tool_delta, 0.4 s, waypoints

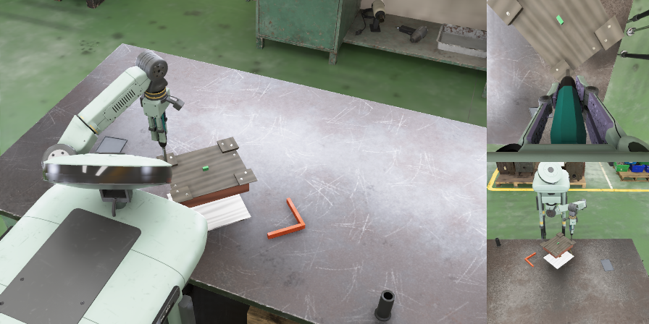R -270 1121 1317, -1 100 0, -31 0 -95, 27. Base. Camera 1448, -1 69 73, 100 1 0

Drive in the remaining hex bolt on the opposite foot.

R500500499501499603474 B500500500
